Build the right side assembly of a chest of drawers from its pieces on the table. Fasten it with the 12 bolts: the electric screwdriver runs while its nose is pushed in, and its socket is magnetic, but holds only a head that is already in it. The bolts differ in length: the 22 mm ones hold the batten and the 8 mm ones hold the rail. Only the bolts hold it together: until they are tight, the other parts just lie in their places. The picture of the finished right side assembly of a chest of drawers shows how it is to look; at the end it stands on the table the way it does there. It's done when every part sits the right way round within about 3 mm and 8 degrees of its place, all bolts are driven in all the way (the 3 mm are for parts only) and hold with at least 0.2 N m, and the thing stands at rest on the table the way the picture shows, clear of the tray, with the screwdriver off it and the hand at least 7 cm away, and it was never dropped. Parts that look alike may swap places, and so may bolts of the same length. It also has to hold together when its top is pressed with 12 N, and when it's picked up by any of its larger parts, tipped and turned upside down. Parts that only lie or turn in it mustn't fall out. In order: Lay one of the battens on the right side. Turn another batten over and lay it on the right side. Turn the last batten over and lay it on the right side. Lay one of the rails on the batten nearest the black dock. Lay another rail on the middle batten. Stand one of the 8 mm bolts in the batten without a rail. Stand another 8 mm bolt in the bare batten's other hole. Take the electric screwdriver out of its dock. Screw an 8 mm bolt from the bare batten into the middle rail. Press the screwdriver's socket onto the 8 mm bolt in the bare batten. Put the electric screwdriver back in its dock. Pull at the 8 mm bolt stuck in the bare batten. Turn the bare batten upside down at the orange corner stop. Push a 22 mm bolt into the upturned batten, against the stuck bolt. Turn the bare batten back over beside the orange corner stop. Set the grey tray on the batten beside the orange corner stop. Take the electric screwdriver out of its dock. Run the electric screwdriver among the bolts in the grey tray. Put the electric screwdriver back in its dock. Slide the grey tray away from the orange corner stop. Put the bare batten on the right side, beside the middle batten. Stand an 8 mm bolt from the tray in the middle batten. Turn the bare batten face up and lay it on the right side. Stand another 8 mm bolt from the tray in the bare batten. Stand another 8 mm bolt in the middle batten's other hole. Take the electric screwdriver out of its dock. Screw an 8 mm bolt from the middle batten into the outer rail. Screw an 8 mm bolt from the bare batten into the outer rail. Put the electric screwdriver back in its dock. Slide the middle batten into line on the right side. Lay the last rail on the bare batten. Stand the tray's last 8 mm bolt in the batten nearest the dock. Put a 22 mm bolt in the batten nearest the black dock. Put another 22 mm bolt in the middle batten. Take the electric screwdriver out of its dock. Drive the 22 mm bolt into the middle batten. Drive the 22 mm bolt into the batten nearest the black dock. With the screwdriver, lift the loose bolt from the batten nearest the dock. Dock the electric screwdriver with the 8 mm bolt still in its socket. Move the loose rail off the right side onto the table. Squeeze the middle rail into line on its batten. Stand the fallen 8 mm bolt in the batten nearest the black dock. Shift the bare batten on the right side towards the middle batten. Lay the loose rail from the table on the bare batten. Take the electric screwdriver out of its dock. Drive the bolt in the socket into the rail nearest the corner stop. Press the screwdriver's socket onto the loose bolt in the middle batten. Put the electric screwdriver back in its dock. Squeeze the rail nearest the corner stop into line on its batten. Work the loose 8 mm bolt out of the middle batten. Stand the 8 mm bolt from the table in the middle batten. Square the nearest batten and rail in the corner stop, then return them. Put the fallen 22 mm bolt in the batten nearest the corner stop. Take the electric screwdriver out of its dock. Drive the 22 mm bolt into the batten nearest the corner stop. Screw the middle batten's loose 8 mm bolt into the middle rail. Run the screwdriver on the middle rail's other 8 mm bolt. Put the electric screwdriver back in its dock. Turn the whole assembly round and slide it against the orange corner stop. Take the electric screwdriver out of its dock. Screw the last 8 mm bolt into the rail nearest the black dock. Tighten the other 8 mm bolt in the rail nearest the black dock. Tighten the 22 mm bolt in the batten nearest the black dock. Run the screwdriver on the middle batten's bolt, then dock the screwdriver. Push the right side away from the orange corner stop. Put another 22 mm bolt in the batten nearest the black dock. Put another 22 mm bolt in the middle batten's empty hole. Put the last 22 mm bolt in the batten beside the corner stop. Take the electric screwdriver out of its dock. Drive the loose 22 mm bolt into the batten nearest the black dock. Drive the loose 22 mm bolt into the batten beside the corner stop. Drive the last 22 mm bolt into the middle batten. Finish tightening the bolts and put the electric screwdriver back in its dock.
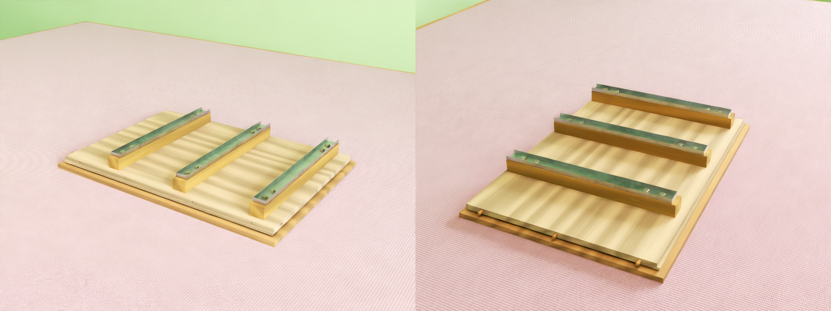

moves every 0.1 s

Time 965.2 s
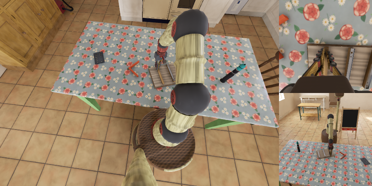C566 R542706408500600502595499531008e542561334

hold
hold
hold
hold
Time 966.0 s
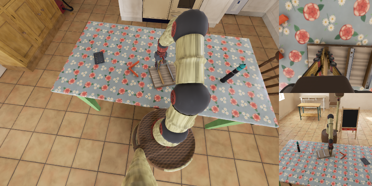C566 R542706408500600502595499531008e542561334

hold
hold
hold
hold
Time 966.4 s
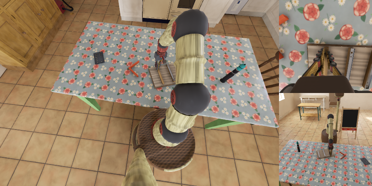C566 R542706408500600502595499531008e542561334

hold
hold
hold
hold
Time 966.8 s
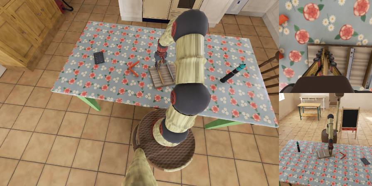C566 R542706408500600502595499531008e542561334

hold
hold
hold
hold
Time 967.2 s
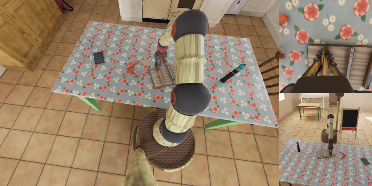C566 R542706408500600502595499531008e542561334

hold
hold
hold
hold
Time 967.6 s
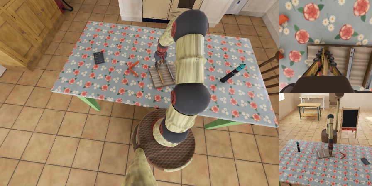C566 R542706408500600502595499531008e542561334

hold
hold
hold
hold
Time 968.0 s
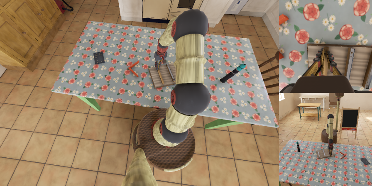C566 R542706408500600502595499531008e542561334

hold
hold
hold
hold
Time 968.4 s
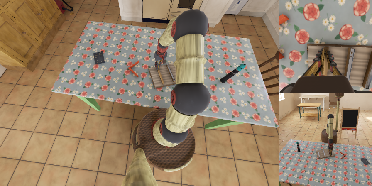C566 R542706408500600502595499531008e542561334

hold
hold
hold
hold
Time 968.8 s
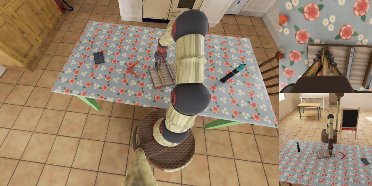C566 R542706408500600502595499531008e542561334

hold
hold
hold
hold
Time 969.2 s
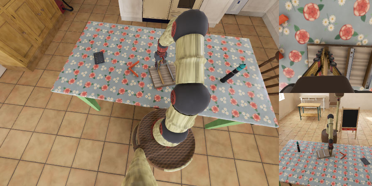C566 R542706408500600502595499531008e542561334

hold
hold
hold
hold
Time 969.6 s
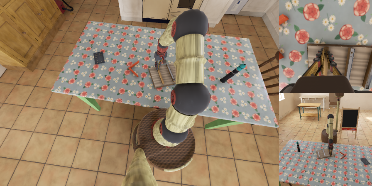C566 R542706408500600502595499531008e542561334

hold
hold
hold
hold
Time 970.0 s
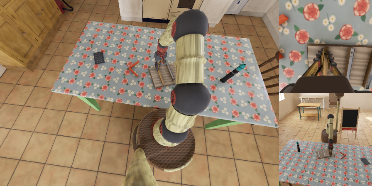C566 R542706408500600502595499531008e542561334

hold
hold
R500499499500500500503
R500499499500500500503
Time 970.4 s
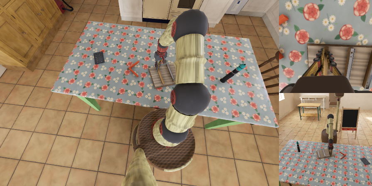C566 R542706408500600502595499531008e542561334

R500499499500500500503
R500499499500500500503
R500499499500500500496
R499499499500500500496
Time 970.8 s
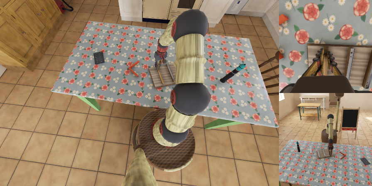C566 R542706408500600502595499531011e542561334

hold
hold
hold
R500498499500500500497
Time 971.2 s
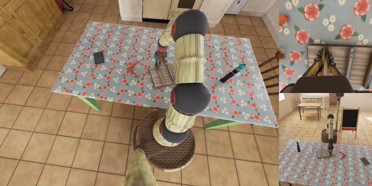C566 R542706408500600501595499531005e542561334

hold
hold
hold
hold
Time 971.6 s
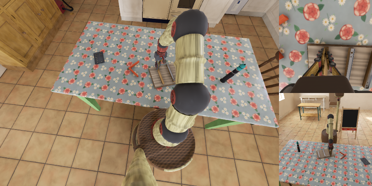C566 R542706408500600501595499531004e542561334

hold
R500499499
hold
hold
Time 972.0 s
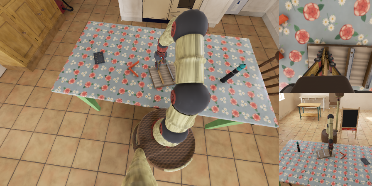C566 R542706408500600501595499531004e542561334

hold
hold
hold
hold
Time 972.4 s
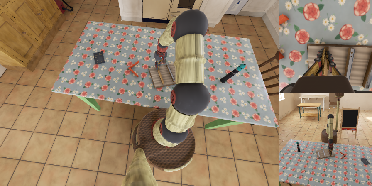C566 R542706408500600501595499531004e542561335

hold
hold
hold
hold
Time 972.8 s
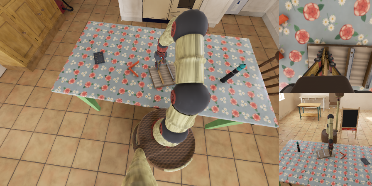C566 R542706408500600501595499531004e542561335

hold
hold
hold
hold
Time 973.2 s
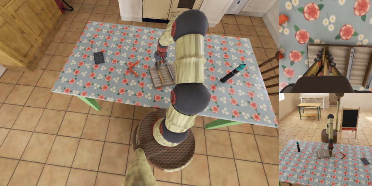C566 R542706408500600501595499531004e542561335

hold
hold
hold
hold
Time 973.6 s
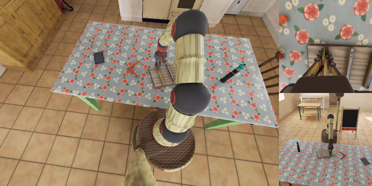C566 R542706408500600501595499531004e542561335

hold
hold
hold
hold
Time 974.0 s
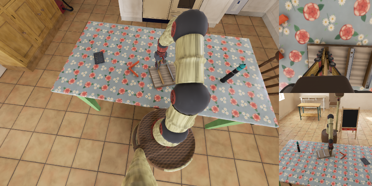C566 R542706408500600501595499531004e542561334

hold
hold
hold
hold
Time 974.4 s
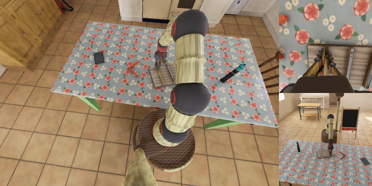C566 R542706408500600501595499531004e542561334

hold
hold
hold
hold
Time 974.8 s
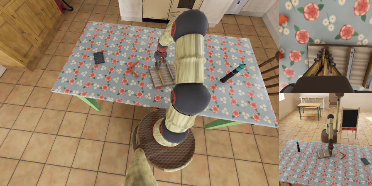C566 R542706408500600501595499531004e542561334

hold
hold
hold
hold
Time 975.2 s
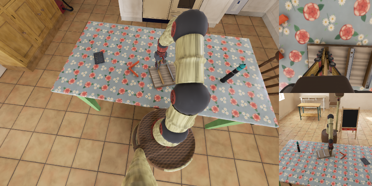C566 R542706408500600501595499531004e542561334

hold
hold
hold
hold
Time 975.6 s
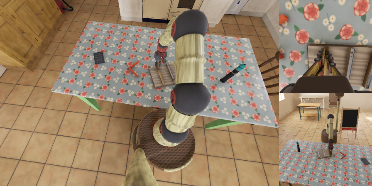C566 R542706408500600501595499531004e542561334

hold
hold
hold
hold
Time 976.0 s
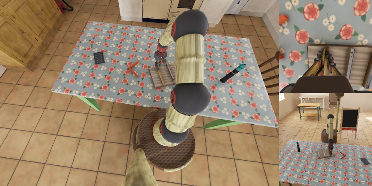C566 R542706408500600501595499531004e542561334

hold
hold
hold
hold
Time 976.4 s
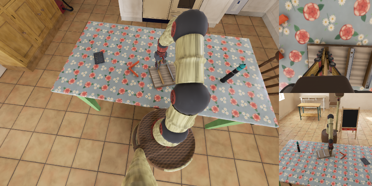C566 R542706408500600501595499531004e542561334

hold
hold
hold
hold
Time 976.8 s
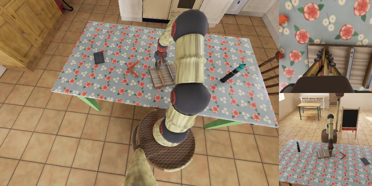C566 R542706408500600501595499531004e542561334

hold
hold
hold
hold
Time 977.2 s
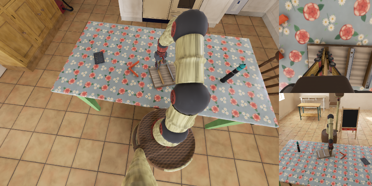C566 R542706408500600501595499531004e542561334

hold
hold
hold
hold
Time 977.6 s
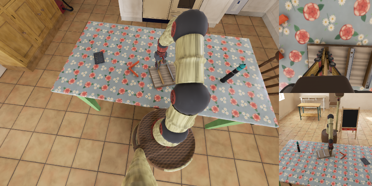C566 R542706408500600501595499531004e542561334

hold
hold
hold
hold
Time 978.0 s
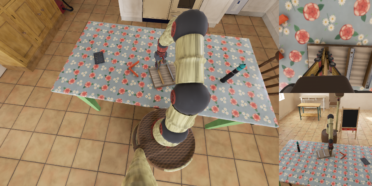C566 R542706408500600501595499531004e542561334

hold
hold
hold
hold
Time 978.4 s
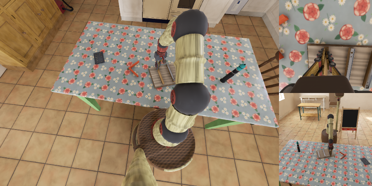C566 R542706408500600501595499531004e542561334

hold
hold
hold
hold
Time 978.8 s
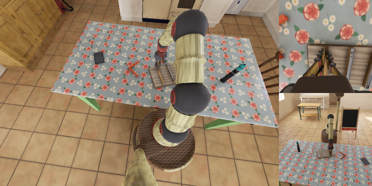C566 R542706408500600501595499531004e542561334

hold
hold
hold
R500499499501500500500
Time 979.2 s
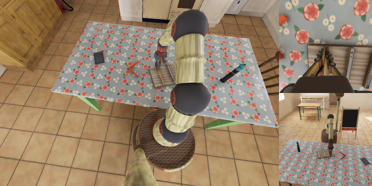C566 R542706408500600501595499531004e542561334

hold
R500499499502500501500
hold
R500499499502500500500
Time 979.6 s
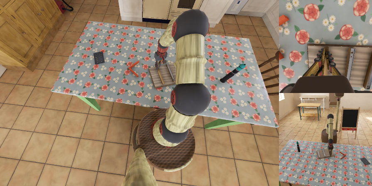C566 R542706408500600503595499530004e542561334

R500499499502500500500
hold
hold
hold
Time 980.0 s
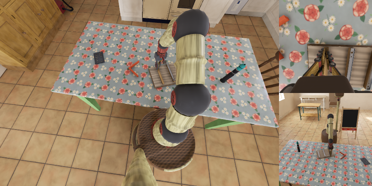C566 R542706408500600504595499530004e542561333

hold
hold
hold
hold
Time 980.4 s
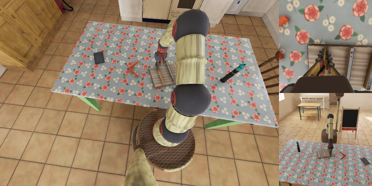C566 R542706408500600504595499530000e542561333

hold
hold
hold
hold
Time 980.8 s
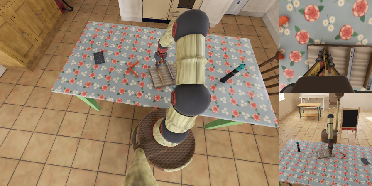C566 R542706408500600504595499530000e542561333

hold
hold
hold
hold
